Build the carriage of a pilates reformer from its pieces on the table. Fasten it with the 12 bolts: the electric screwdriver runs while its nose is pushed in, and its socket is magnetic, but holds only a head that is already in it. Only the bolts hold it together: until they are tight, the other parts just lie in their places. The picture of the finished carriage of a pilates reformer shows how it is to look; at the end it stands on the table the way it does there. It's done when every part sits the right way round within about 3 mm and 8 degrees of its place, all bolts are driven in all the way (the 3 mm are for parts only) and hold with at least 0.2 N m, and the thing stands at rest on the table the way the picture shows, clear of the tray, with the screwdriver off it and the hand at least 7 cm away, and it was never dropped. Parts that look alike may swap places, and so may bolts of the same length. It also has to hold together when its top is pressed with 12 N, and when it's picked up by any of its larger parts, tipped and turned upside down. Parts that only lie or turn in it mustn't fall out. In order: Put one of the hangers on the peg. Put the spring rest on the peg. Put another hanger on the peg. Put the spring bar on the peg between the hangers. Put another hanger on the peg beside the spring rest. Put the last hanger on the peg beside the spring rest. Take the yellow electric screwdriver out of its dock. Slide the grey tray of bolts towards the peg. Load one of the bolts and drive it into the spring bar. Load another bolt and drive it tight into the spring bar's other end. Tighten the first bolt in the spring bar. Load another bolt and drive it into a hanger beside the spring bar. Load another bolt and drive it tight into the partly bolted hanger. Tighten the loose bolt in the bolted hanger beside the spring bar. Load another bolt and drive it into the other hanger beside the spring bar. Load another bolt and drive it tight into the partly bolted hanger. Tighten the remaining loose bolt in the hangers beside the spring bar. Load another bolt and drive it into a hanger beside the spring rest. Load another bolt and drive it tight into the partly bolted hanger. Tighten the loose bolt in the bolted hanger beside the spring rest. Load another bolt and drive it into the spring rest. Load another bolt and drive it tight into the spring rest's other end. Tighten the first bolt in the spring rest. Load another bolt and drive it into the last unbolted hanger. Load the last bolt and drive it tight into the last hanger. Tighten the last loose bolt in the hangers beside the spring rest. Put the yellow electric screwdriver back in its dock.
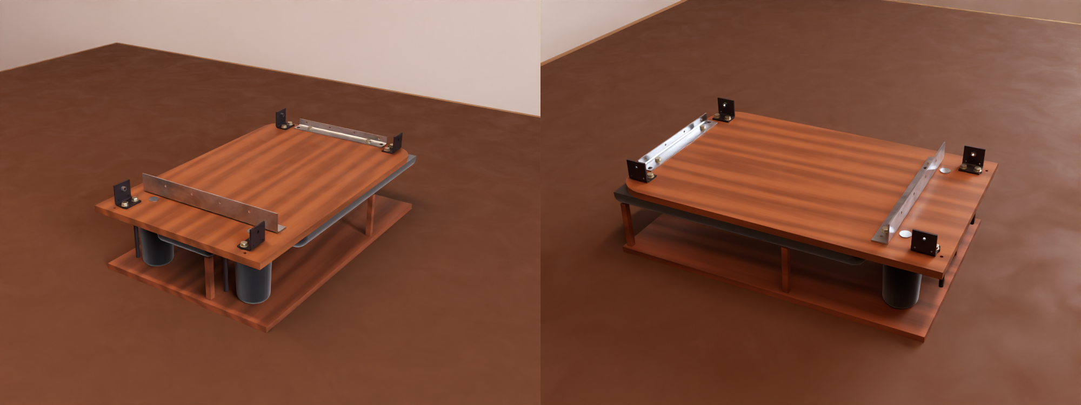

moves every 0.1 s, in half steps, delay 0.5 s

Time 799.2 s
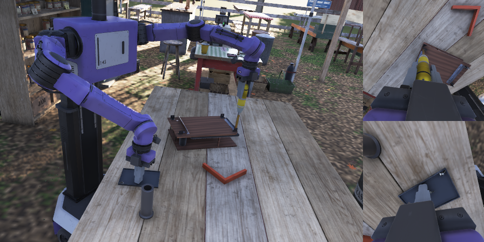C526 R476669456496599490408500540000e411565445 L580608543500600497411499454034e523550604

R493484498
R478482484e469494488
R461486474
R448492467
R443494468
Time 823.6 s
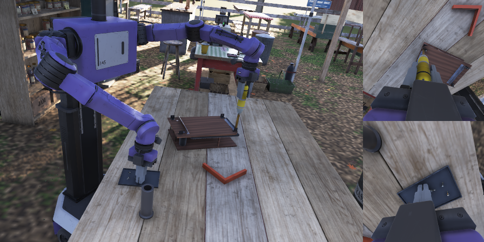C526 R477670457496599487407501536002e414566446 L580609543500600497411499454034e523550604

hold
hold
hold
hold
hold
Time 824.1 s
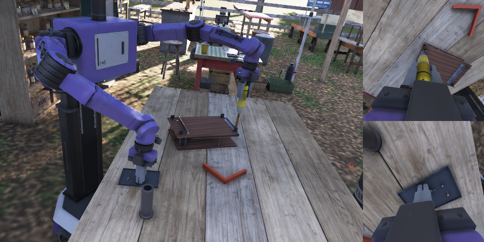C526 R477670457496599487407501536002e414566446 L580609543500600497411499454034e523550604

hold
hold
hold
hold
hold
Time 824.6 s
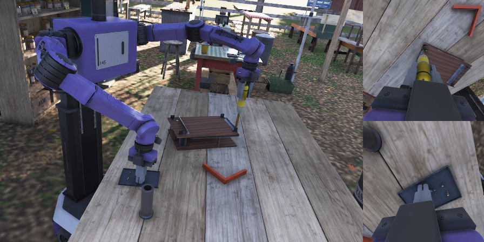C526 R477670457496599487407501536002e414566446 L580609543500600497411499454034e523550604

hold
hold
hold
hold
hold
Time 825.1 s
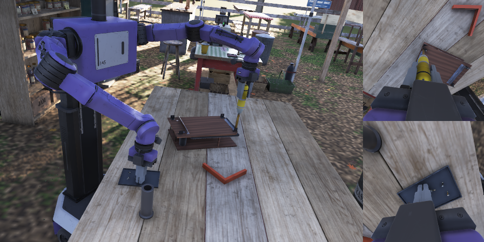C526 R477670457496599487407501536002e414566446 L580609543500600497411499454034e523550604

R500498500
R500490500 L502510499
R501478502 L502512499
R506460508502500499500 L500514497
R514450522506500498500 L500514497
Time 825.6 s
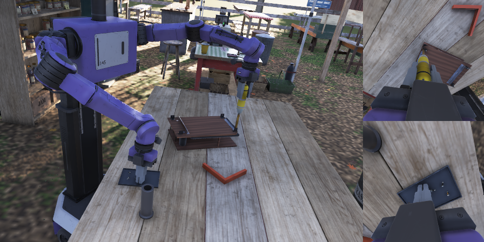C526 R477670457496599487407501536002e414566446 L580609543500600497411499454034e523550604

R529446548514502495500e500480500
R545450574520504493500
R557452590524504489500e519492508
R562452596526504488500
R562454596526504488500e524500512
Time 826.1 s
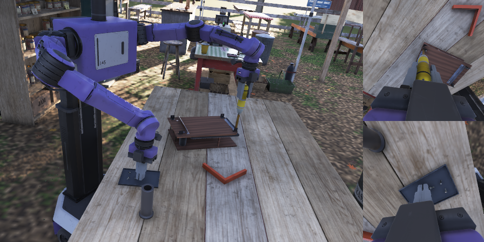C526 R477665458496599487407501536002e414563446 L580609543500600498411499454034e523551604

R563456598526506488500
R563460598528506487500e529508516
R566462598528506487500 Le502502499
R566468598528504487500e532514516
R564470599528504487500 Le502498496
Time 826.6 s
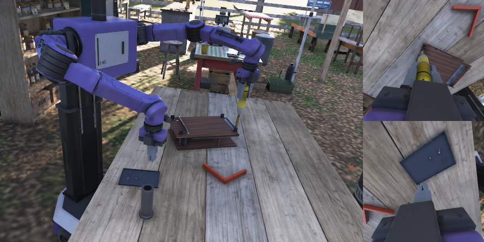C526 R488654475503600503408502539002e416560447 L581609543500600497412498453034e523551604

R561476602529506486500
R561478604529506486500
R565480604529506486500
R566486605529504486500e540532533
R565492604529506486500
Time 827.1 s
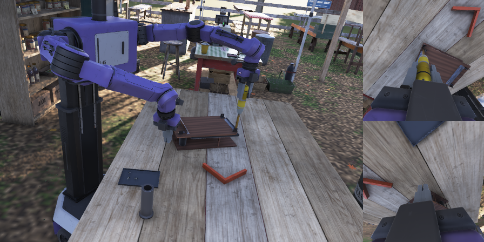C526 R502645497513597523410502543002e423560451 L581609543499600496412497453034e523551604

R564496602529506486500e539546538
R564502602529506486500
R565504604529506486500e539556548
R566504601528506484500
R562510593526506485500
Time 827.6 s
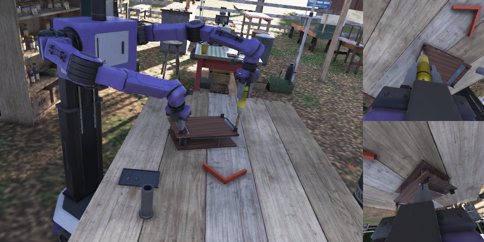C526 R516640520524588542412501547002e432566457 L581609543500600497411498454034e523551604

R546524568519504488500e520556550
R530540543512504493500
R514548519506502495500
R508548507
R504538499
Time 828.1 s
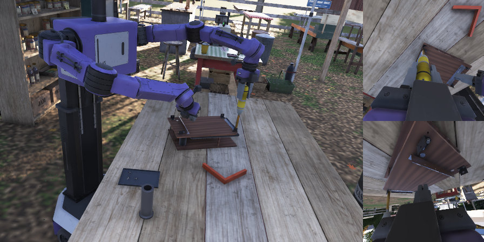C526 R530640543534574559414500551002e441576467 L580610543500600497411499454034e523552604

R503526500
hold
R500506500
hold
hold
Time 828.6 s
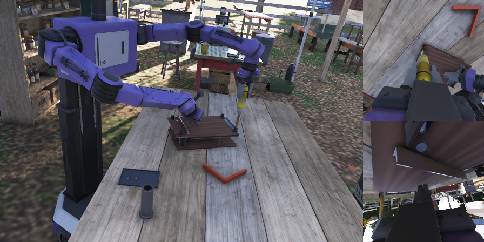C526 R535648551538567564415499552002e444586476 L580610543500600497411499454034e523551604

hold
hold
hold
hold
hold
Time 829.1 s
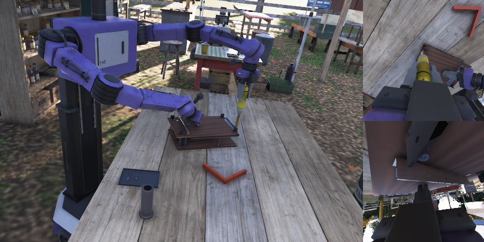C526 R535650551539567564415500552002e444588477 L580610543500600497412499453034e523551604

hold
hold
hold
hold
hold
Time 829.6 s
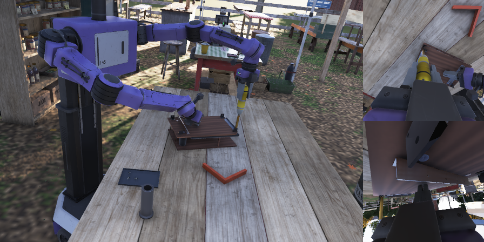C526 R535650551539567564415500552002e444588477 L580610543500600497411499454034e523551604

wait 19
L500504500
L500496500
L500488500
L500480500
L496476501
L484476499
L478490497502500499500
L481502494
L490508493
L495510494
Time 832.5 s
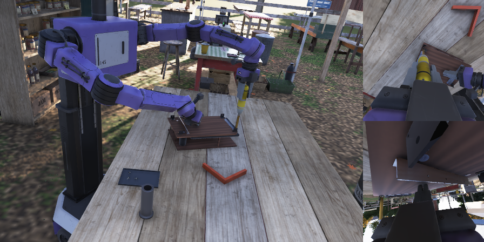C526 R535650551538567564415499552002e444588476 L581609543500600497411498454034e523550604

L499510496
hold
hold
hold
hold
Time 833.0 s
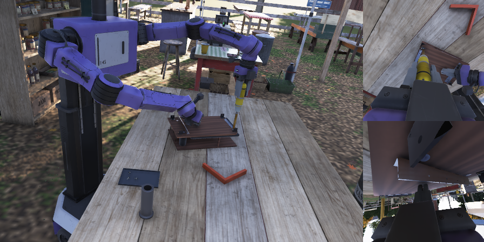C526 R535650551539567564415500552002e444588476 L577607542500600498411499454034e523548606

hold
hold
hold
hold
hold
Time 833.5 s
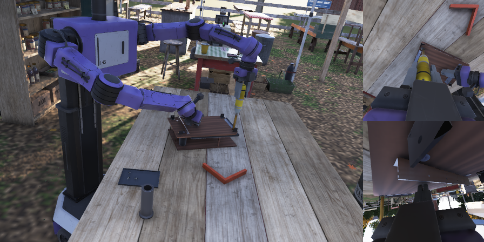C526 R535650551539567564415500552002e444588477 L577608541500600498411499454034e523549605

hold
hold
hold
hold
hold
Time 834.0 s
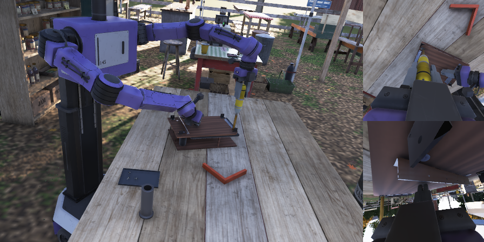C526 R535650551539567564415500552002e444588477 L577608541500600498411499454034e523549605

hold
hold
hold
hold
hold
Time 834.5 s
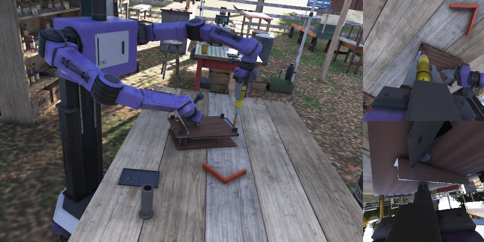C526 R535650551539567564415500552002e444588476 L577609541500600498411499454034e523549605

hold
hold
hold
hold
hold
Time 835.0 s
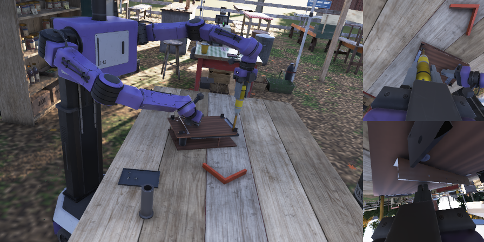C526 R535650551539567564415500552002e444588476 L577609541500600498411499454034e523549605

hold
hold
hold
hold
hold
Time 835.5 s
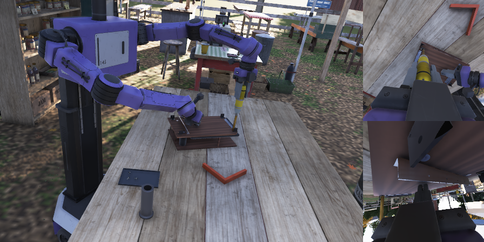C526 R535650551538567564415500552002e444588476 L577609541500600498411499454034e523549605

hold
hold
L500500500
L500506500
L498510501
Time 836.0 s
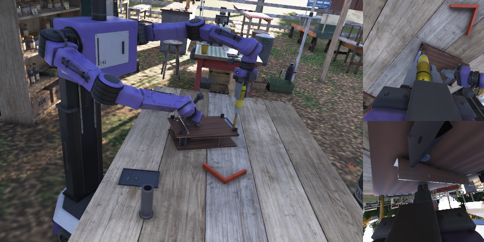C526 R535650551538567564415500552002e444588476 L577609541500600498411499454034e523549605

L498516501
L500516500
hold
hold
hold
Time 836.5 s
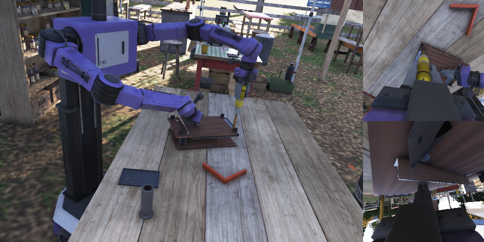C526 R535650551539567564415500552002e444588477 L577609541500600498411499454034e523549605

hold
hold
hold
hold
hold
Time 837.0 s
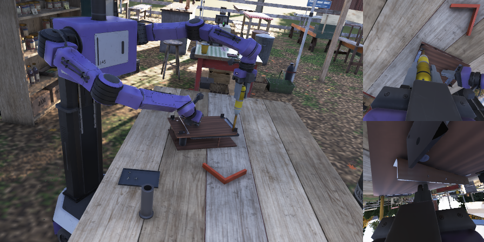C526 R535650551539567563415500552002e444588477 L577609541500600498412499453034e523549605

hold
hold
hold
hold
hold
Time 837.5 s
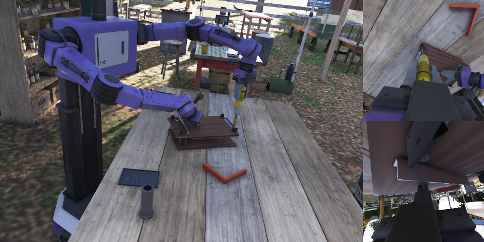C526 R535650551539567563415500552002e444588477 L577610541500600498411499454034e523549605

hold
hold
hold
hold
hold
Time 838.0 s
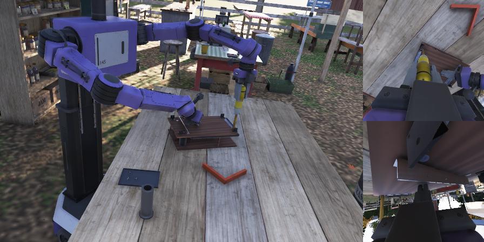C526 R535650551539567563415500552002e444588477 L577610541500600498412499453034e523549605

hold
hold
hold
hold
hold
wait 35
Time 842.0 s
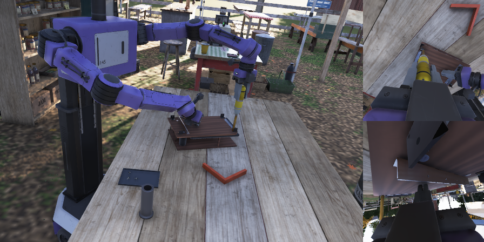C526 R535650551539567563415500552002e444588477 L577610541500600498411499454034e523549605

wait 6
L501506502
L500500503
L498490501
L498482501
L497472502
L493454508498500501500
L479454518494500505500e500484543
L454466539486500508500
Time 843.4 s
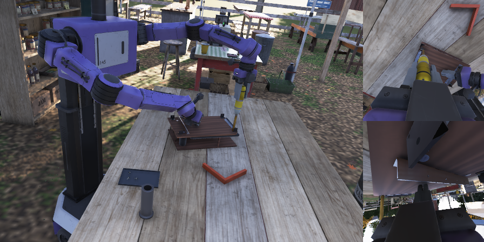C526 R535650551539567563415500552002e444588477 L577609541500600497411499454034e523549606

L429482558480500513500
L413492570476500515500
L409492576473500518500
L411492574474500519500e469526638
L412490573476500518500
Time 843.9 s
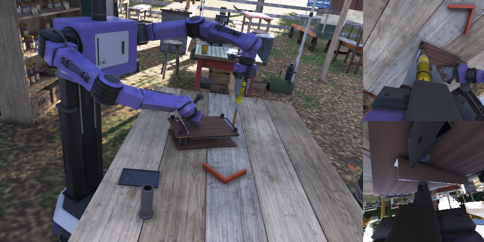C526 R535650551538567564415500552002e444588477 L576603543500600496411498454034e523546608

L414492569478500517500
L426500555478500514500
L447516530
L470528507
L488528494
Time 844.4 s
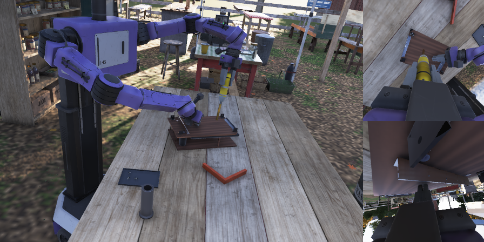C526 R535650551538567564415500552002e444588476 L559600557490597479413481455034e520546639

L497520492500500503500
R500502500 L498512494
L498508497
hold
hold
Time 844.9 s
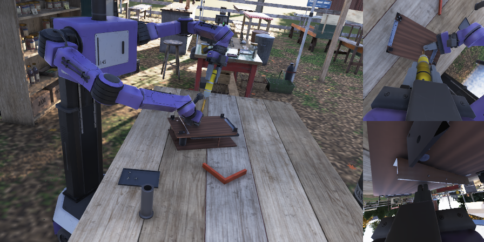C526 R535650551539567563415500552002e444588476 L544602567482592466415468459034e512553657

hold
hold
hold
hold
hold
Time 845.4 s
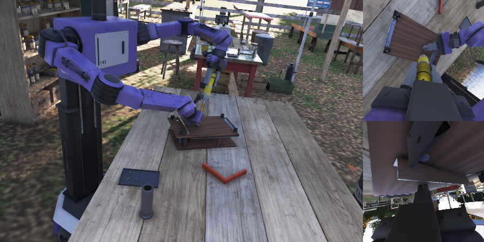C526 R535650551538567563415500552002e444588476 L544605566481592466415467459034e513553656

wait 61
L500500497
L504498495
L502498493
L502498493
L501502494
L499506496
L498510497
L498512497
hold
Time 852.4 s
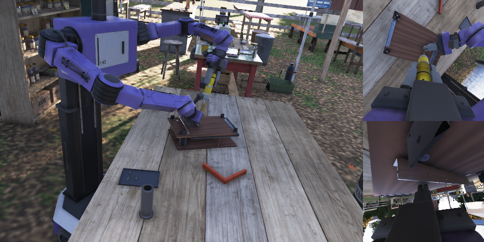C526 R535650551538567563415500552002e444588476 L544605565481592466415467459034e513553656

R500500500
R500498500 L500502500
R500496500 L501500502
L501498502
hold
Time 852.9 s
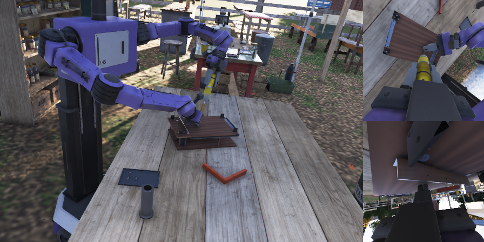C526 R535650551539567563415500552002e444588477 L544606565481592466415467459034e513553655

hold
hold
hold
hold
hold
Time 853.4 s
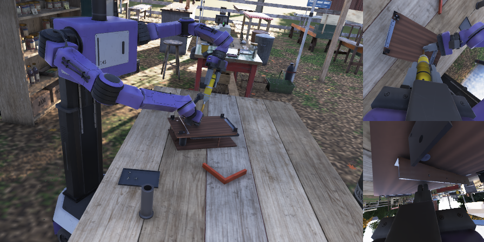C526 R535650551538567563415500552002e444588476 L544606565480592466415467459034e513553656

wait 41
R498498501500500500512
R498500501
hold
hold
hold
R498496497 L500492500
R498494494 L501486504
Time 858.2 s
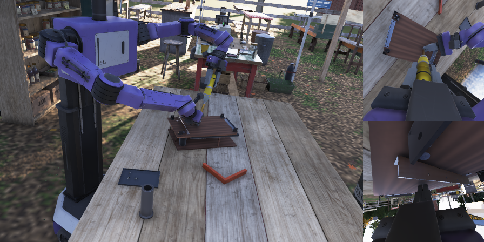C526 R535650551538567563415500552004e444587476 L544606565481592466415467459034e513553656

R493484488 L506474508
R488472481 L511462512
R480460470498500501500e484476462 L533462498506500495500e510490477
R473454458495500504500 L560476477516500491500
R457460442487500510500 L585490454524500485500
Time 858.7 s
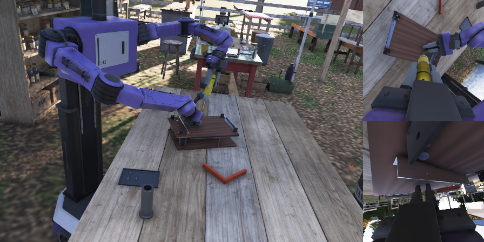C526 R535650551538567563415500552014e444587476 L544606565481592466415467459034e513553656

R440470420478502514503e468430441 L597498442528500481500
R425484406472502519500 L602500439530500480500
R417492400470502520496e456430445 L603496440530500480500
R414496399468502521500 L590502447526500481500
R419500398468502521500e456442461 L572514459521500484500
